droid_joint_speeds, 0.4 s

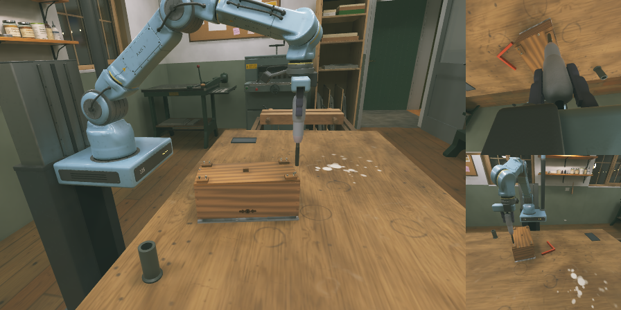R joints 3 46 -3 63 -22 84 -30, 694 -50 338, 0 0 -100, 0 -100 0, 34. Torso joints 592. Base. Camera 664 -782 479, -20 91 -35, 98 20 -5

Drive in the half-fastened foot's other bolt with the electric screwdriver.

[0.00, -0.02, 0.00, 0.08, 0.03, -0.08, 0.03, 1.00, 0.000, 0.000, 0.000, 0.000]
